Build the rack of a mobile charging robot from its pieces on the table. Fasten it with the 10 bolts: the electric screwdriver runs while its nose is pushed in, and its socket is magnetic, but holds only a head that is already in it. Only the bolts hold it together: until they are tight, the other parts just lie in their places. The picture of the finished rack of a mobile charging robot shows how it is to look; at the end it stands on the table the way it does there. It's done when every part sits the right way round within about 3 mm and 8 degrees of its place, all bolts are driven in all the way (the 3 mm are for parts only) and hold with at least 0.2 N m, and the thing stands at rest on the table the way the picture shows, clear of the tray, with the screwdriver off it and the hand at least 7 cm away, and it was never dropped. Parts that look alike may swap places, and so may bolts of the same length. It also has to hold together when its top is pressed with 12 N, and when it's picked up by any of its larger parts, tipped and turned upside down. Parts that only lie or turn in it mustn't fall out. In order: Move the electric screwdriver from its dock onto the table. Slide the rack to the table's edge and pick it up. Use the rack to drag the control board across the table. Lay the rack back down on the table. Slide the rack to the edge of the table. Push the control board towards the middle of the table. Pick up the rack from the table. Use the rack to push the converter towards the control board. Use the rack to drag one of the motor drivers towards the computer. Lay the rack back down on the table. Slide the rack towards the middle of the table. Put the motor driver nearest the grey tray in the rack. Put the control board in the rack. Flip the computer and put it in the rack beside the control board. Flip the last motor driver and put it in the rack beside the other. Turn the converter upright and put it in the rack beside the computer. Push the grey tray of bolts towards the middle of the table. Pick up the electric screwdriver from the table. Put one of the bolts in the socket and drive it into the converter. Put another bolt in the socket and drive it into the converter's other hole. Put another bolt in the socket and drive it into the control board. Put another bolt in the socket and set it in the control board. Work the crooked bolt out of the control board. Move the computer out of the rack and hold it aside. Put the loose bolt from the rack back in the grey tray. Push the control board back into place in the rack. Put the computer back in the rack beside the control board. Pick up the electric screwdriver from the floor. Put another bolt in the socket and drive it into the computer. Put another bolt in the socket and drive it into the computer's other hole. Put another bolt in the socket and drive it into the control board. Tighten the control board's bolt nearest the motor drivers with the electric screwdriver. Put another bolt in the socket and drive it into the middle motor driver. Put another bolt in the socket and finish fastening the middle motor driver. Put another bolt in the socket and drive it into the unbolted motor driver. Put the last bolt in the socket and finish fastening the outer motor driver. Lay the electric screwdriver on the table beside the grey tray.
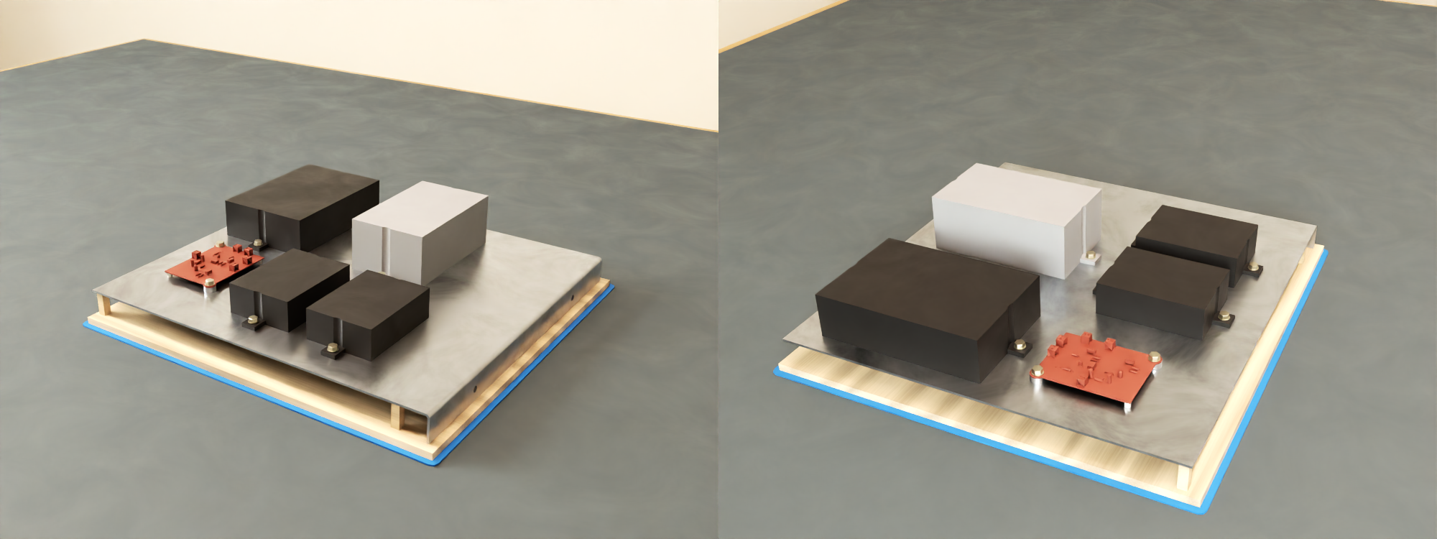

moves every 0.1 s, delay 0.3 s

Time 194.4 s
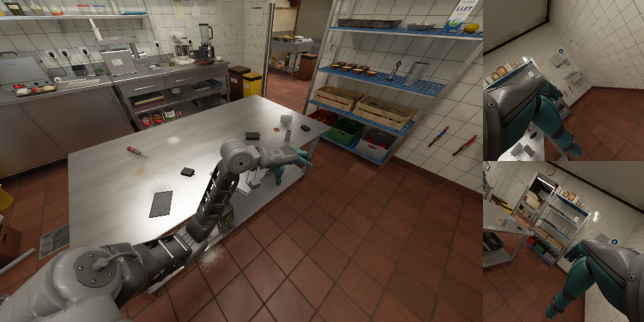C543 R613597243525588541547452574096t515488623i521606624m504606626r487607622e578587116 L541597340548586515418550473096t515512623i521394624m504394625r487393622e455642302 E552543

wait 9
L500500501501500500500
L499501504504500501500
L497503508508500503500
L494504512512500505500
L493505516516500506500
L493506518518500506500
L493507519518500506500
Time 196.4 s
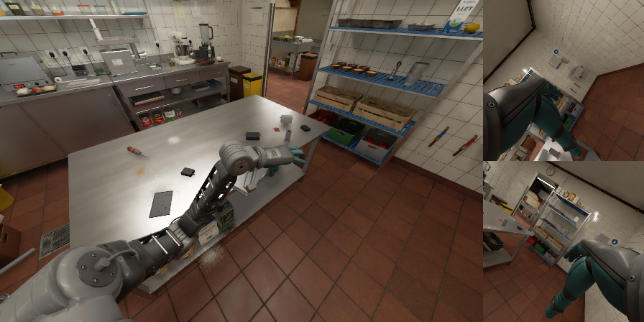C543 R613597242525588541547452574096t515488623i521606624m504606626r487606622e578587116 L537600351539582543412547489096t515512623i521394624m504394625r487393622e446640307 E552543

L493508517518500506500
L493508516518500506500e481500499
L492509515519500506500
L493510514519500506500
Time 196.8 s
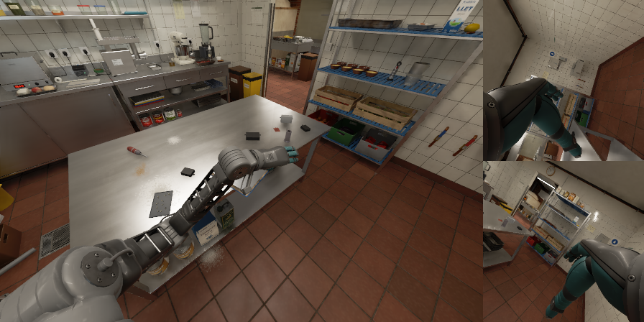C543 R613597242525588541547452574096t515488623i521606624m504606626r487606622e578587116 L534603359532570564409541501096t515512623i521394624m504394625r487393622e437640309 E552543

L493510514519500506500
L493510513518500506500
L493510512518500506500
L494511511518500506500
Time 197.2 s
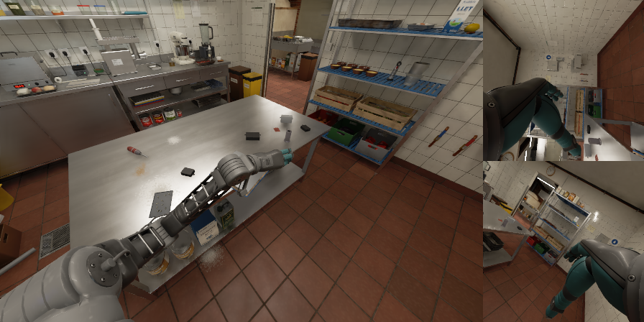C543 R613597242525588541547452574096t515488623i521606624m504606626r487606622e578587116 L531606366527553580406531511096t515512623i521394624m504394625r487393622e429640308 E552543

L494511511519500506500
L493511510519500507500
L493511510519500507500
L493511509518500506500
